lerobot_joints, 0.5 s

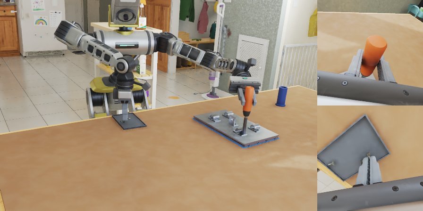R joints 110 19 -125 75 -63 70 -28, 527 -119 796, 0 0 -100, 96 -29 0, 3. L joints 75 33 -57 49 81 -33 -18, 767 272 910, 87 -31 -38, -34 -94 0, 30. Torso joints 251. Base. Camera 1709 -435 1285, -88 34 -34, 34 94 4
{"right_j1.pos": 110.2, "right_j2.pos": 18.9, "right_j3.pos": -124.5, "right_j4.pos": 75.0, "right_j5.pos": -63.0, "right_j6.pos": 70.0, "right_j7.pos": -27.8, "right_grip.pos": 2, "left_j1.pos": 75.3, "left_j2.pos": 33.1, "left_j3.pos": -57.3, "left_j4.pos": 49.0, "left_j5.pos": 80.9, "left_j6.pos": -33.1, "left_j7.pos": -17.8, "left_grip.pos": 27, "t1.pos": 250.5, "forward.pos": 0.0, "left.pos": 0.0, "turn_left.pos": 0.0}

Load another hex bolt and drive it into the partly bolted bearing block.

{"right_j1.pos": 110.5, "right_j2.pos": 19.1, "right_j3.pos": -124.5, "right_j4.pos": 75.5, "right_j5.pos": -63.0, "right_j6.pos": 69.9, "right_j7.pos": -27.6, "right_grip.pos": 0, "left_j1.pos": 77.3, "left_j2.pos": 33.7, "left_j3.pos": -57.6, "left_j4.pos": 50.8, "left_j5.pos": 78.9, "left_j6.pos": -35.6, "left_j7.pos": -14.4, "left_grip.pos": 18, "t1.pos": 250.3, "forward.pos": 0.0, "left.pos": 0.0, "turn_left.pos": 0.0}
